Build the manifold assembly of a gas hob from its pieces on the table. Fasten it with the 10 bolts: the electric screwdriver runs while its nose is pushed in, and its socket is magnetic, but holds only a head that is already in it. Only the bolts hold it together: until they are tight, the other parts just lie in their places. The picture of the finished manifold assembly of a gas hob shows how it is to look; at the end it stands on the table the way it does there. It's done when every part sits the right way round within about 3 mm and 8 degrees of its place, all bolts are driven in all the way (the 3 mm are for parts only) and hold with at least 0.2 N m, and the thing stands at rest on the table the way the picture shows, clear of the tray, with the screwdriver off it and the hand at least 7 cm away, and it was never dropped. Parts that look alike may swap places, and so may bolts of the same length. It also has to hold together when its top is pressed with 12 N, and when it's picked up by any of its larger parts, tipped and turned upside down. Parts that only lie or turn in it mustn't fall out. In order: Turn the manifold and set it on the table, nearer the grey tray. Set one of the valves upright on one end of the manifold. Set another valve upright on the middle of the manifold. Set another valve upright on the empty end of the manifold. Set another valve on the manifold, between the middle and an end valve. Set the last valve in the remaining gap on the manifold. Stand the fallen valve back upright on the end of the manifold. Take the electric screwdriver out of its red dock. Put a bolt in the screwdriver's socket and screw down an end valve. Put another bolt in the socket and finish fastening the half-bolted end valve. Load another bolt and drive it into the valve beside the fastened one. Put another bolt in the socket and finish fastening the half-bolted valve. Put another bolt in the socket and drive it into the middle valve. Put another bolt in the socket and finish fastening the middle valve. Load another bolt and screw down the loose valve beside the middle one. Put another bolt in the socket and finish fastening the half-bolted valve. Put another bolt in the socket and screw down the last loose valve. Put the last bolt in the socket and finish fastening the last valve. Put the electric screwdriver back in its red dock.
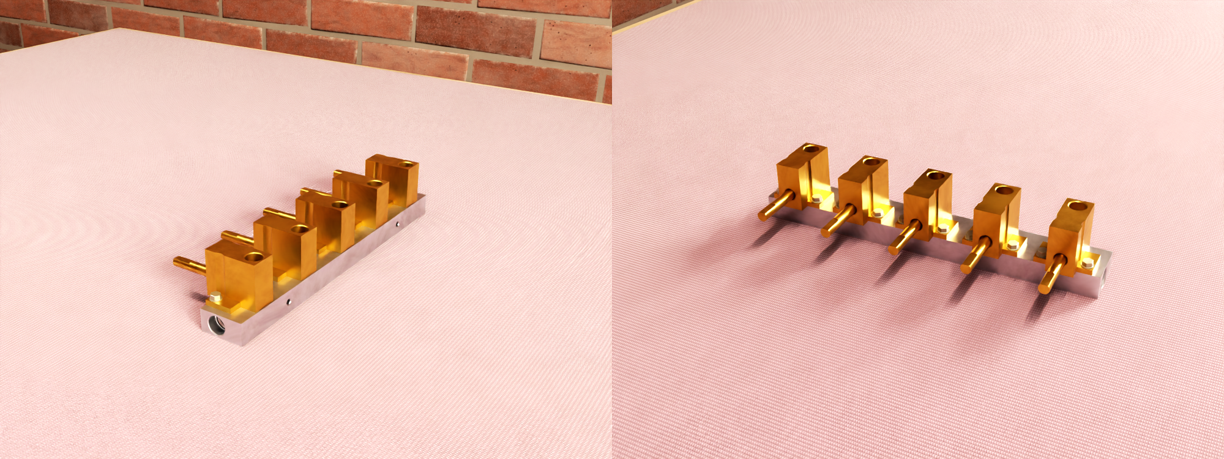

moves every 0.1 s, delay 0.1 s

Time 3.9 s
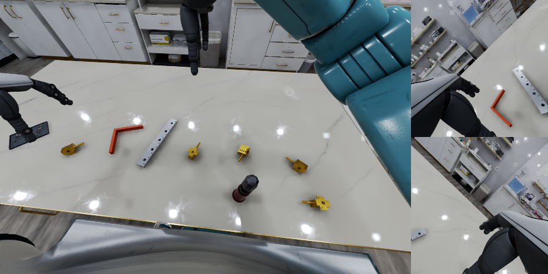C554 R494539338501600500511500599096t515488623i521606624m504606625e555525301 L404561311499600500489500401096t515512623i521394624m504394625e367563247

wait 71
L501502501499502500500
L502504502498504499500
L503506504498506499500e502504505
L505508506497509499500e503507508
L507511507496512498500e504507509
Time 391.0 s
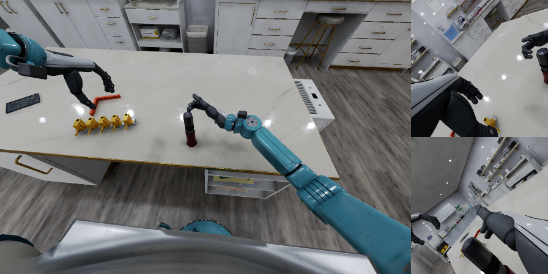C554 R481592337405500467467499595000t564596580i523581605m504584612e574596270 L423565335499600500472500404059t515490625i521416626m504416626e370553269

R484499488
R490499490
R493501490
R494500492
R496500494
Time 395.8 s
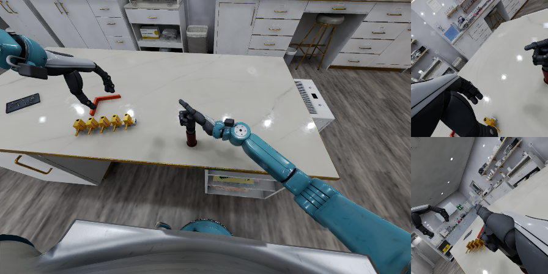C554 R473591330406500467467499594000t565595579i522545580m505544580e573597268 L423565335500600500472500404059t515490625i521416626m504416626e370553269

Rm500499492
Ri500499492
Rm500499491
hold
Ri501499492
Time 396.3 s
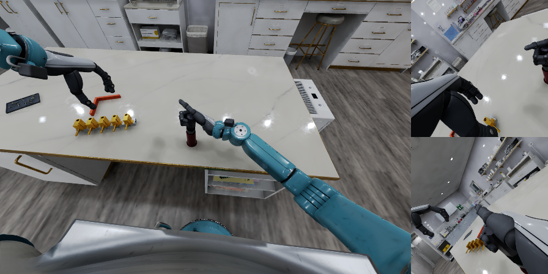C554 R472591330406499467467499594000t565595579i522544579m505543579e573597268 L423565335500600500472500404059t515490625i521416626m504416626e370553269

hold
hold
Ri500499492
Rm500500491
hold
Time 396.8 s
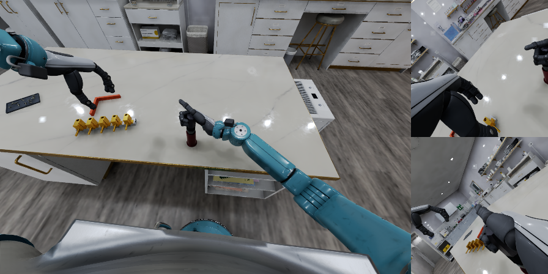C554 R472591330406499467467499594000t566595579i522543579m505542579e573597268 L423565335500600500472500404059t515490625i521416626m504416626e370553269

hold
Ri500500492m500500491
hold
hold
hold
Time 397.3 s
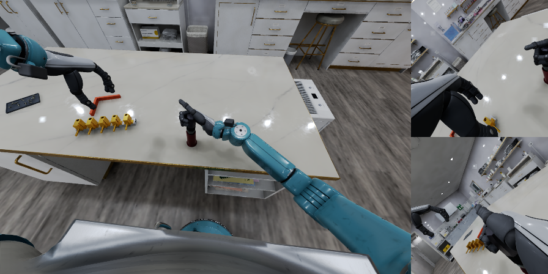C554 R472591330406499467467499594000t566595579i521542578m505541579e573597268 L423565335500600500472500404059t515490625i521416626m504416626e370553269

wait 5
R503500501
R503497501
R503490501i501500492
R502481501m501500491
R502472500i501500492
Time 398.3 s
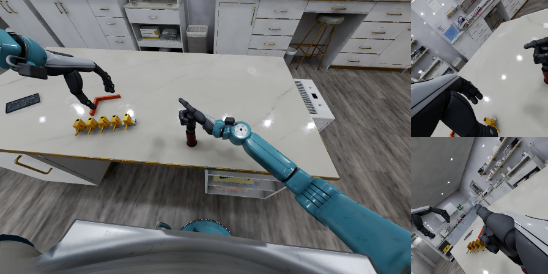C555 R473587330406499467467500594000t566595579i522542578m505540577e575596270 L423565335500600500472500404059t515490625i521416626m504416626e370553269

R502468500i500500492m501500491
R501466500i500500491e518476519
R500467500
R500470501i501500491m500501491
R500475501m500501491
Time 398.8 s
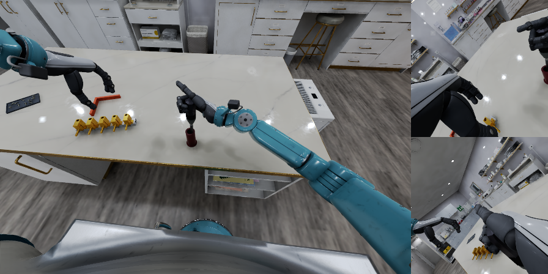C554 R473571330405499467467500595000t566595579i521540577m505539576e582585278 L423565335499600500472500404059t515490625i521416626m504416626e370553269

R500482500
R500487499m501501491
R500493500
hold
Ri501501491
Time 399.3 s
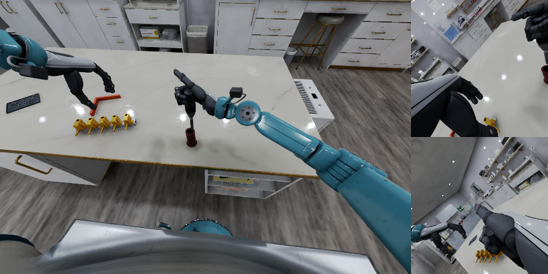C555 R473565330405500468468500595000t566595579i521540576m505538575e584580281 L423565335499600500472500404059t515490625i521416626m504416626e370553269

Rm500501491
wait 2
Rm501501491
B500501500
B500505499
Ri500501491 B500511498
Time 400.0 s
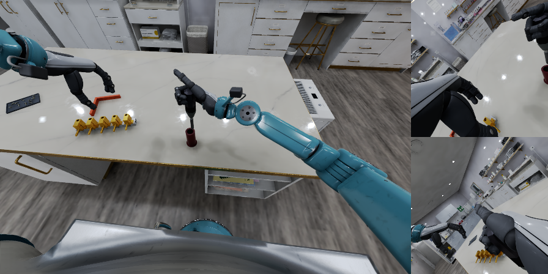C555 R473565330405499468468500595000t566595579i522539576m505537575e584581281 L423565335499600500472500404059t515490625i521416626m504416626e369553269

B500517498
B501523497
Ri501501491m501501491 B501528496
B501533496
B500538495
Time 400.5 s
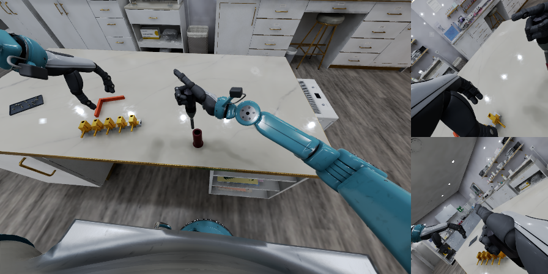C555 R473565330405499468468500595000t566595579i521539576m505537575e582581282 L423565335499600500472500404059t515490625i521416626m504416626e368553269

Rm500501490 B501543494
B501547493
B501551493
Ri501501491 B501556493
B501560492
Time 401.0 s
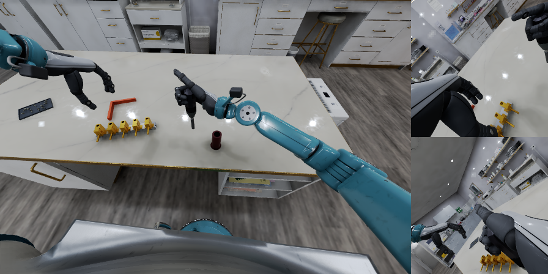C555 R473565330405499468468500595000t566595579i521539576m504537574e581581282 L423565335499600500472500404059t515490625i521416626m504416626e366553269

B502562491
B502565491
B502568491
B501570491
B501571491
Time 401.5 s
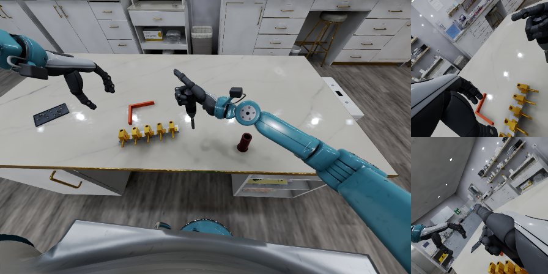C555 R473565330405500468468500595000t566595579i521538576m504537574e580581282 L423565335499600500472500404059t515490625i521416626m504416626e366553270

B502572490
B502573490
B502574490
B502574490
B502573490
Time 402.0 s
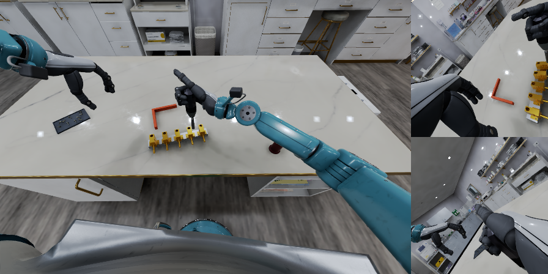C554 R473565330405500468468500595000t566595579i521538576m504537574e580581282 L423565335499600500472500404059t515490625i521416626m504416626e366553270

B502572490
B502570490
B502568491
B501566491
B501564491
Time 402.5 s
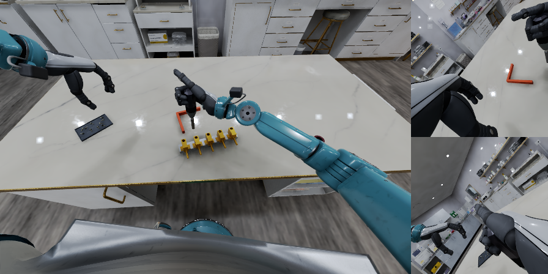C555 R473565330405500468468500595000t566595579i521538576m504537574e581581281 L423565335499600500472500404059t515490625i521416626m504416626e366553270

B501560492
B502556493
B502553493
B501549493
B501544494
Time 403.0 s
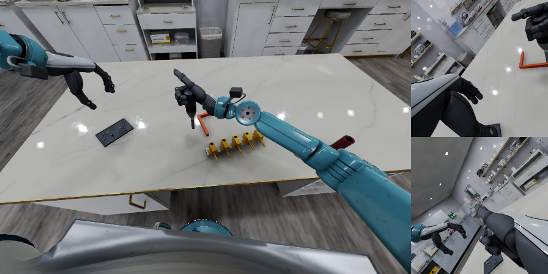C555 R473565330405500468468500595000t566595579i521538576m504537574e582581281 L423565335499600500472500404059t515490625i521416626m504416626e367553269

R501499499501500499500 B501539495
B500534495
B500529496
B501524497
B501518497
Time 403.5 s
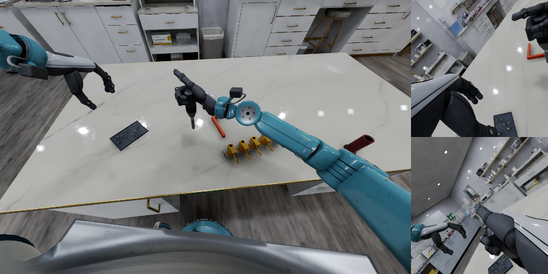C554 R473565330405500468468499595000t566595579i521538576m504537574e583580282 L423565335500600500472500404059t515490625i521416626m504416626e369553269

R501500501 L501500500 B500513498
B500507499
hold
hold
hold
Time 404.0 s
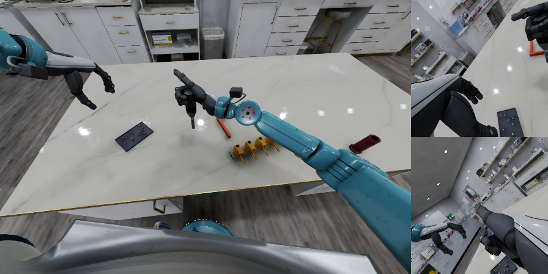C555 R473565330405500468468499595000t566595579i521538576m504537574e584580281 L423565335500600500472500404059t515490625i521416626m504416626e370553269

hold
hold
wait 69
Li500499500m500500499
Lt500504500i499494500m500509496
Lt500511500i497487500m500527484
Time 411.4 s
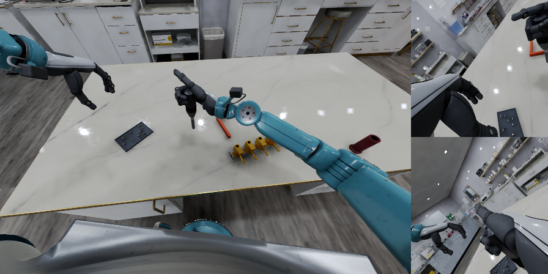C555 R473565330405500468468499595000t566595579i521538576m504537574e584580282 L423565335499600500472500404060t515491625i521414626m504419624e370553269

Lt500518500i495483499m501535466
Lt500517499i495485498m502528457
Lt500511498m502513468
Li499497499
Lm500501494
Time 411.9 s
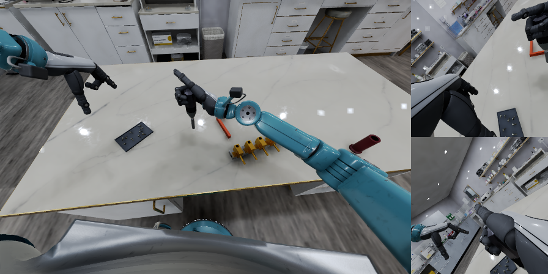C555 R473565330405500468468499595000t566595579i521538576m504537574e584580282 L423565335499600500472500404070t515511623i515396624m506456577e370553269

hold
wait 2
R500500499501499499500 L499502500t500490501i500505501
R501502496502498498500 L497506501500501500500t500485501i500511501
R502506492505497497500 L492514503500503500500t500486499i500511501
R504511488507495496500 L486524506500506500500t500489493i500512495
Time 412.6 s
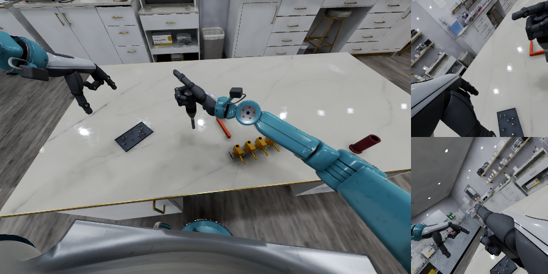C555 R473566329406502466466498594000t566595579i521538576m504537574e584582281 L422567335500600500471500404055t515500624i515403625m506457574e369553266

R505516484510492494500 L481534508500508500500t500489486i500513487
R505519481512491492500 L478542511500509500500t501489485i501514483
R506521478513490492500i501501491 L476545512500509500500t501490489i501511488
R507522477513489492500 L475546512500509500500t501488495i501510495
R508521477513489491500 L474546511500510500500i501510499
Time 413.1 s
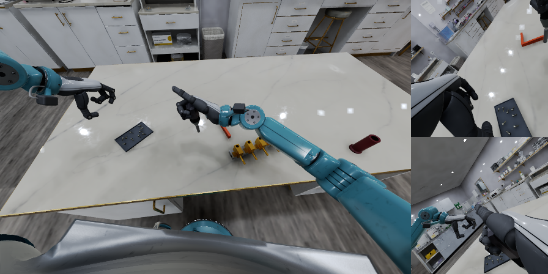C555 R476576319413520455451485586000t566595579i521538576m504536574e586586275 L412587341500600500457500410027t516483608i516424608m506457574e367556257

R507520478513489491500 L475547510500510500500t501489499i501512500
R507520478514489491500 L477544508500509501500i501505500
R508521479514489492500 L480540506501508501500i501505500
R509522479513489492500 L484531505501506501500t500496500i500503500
R509522477513489491500i501501491 L490521504500504500500t500502498i501507497m500500499
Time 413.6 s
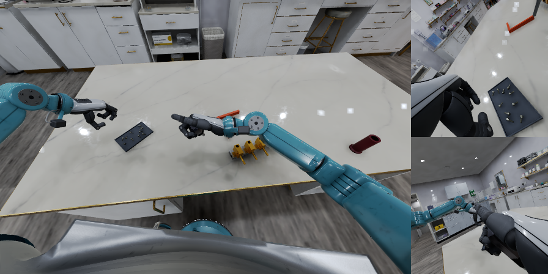C555 R481589307427543447433475570000t566595579i521538575m504536574e589587273 L400609345500600500443500418009t517470607i518436608m506457574e370565257

R509521476514490491500 L495511503500503500500t501493495i503514493m500500497
R509520476514490492500 Lt502484491i504519488m500500497
R508520476513489492500i500501490 Lt502484493i502514492m500500497
R506521475513489491500m501502490e507495500 Lt499505503i498489507m500500503
R506521476514489491500 L500500500i498489506m500500502
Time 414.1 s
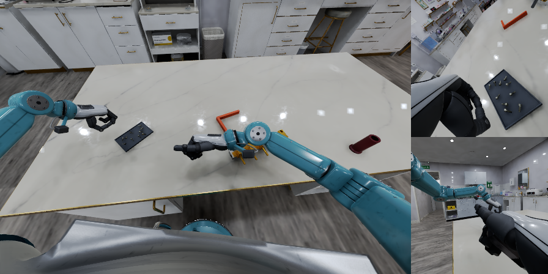C554 R485601294446565447418472550000t566595579i521538575m504536574e593586271 L398614346500600500440500420000t518461602i520449602m506457571e371567258

R506521477514489492500 Lt499507504m500500503
R506521477513490492500
R506521476513490491500 Li499499500
R506521477514490492500
R506521478513490493500
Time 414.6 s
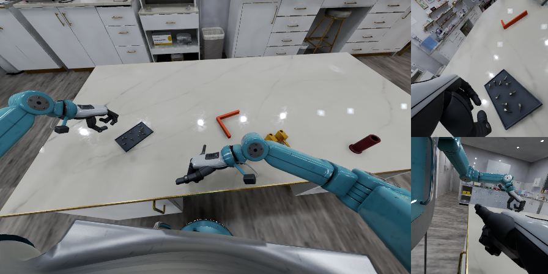C555 R489614281466584457407476527000t566595579i521537575m504536573e595585270 L398614346499600500440500420005t517468606i518439608m506457574e371567258

R505521483511491493500
R504520491508493495500
R502516499505496497500m501502490
R501512504
R500508506502500499500
